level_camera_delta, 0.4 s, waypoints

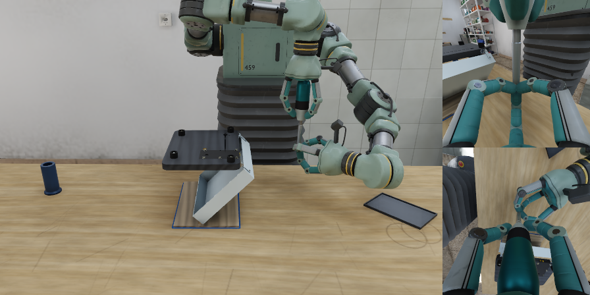R 206 280 957, -2 100 -1, -36 -1 -93, 22, tips 0 -17 146, 22 10 146, -14 9 146. L 205 386 952, -68 5 73, 63 -47 62, 0, tips 0 8 132, 6 -4 132, -7 -4 131. Base. Camera 515, 0 37 93, 100 1 0

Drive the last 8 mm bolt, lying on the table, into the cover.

R496500505494465499486t500526484i467481476m529482476 L500500499t500498498i496502498m502501498 B500499500
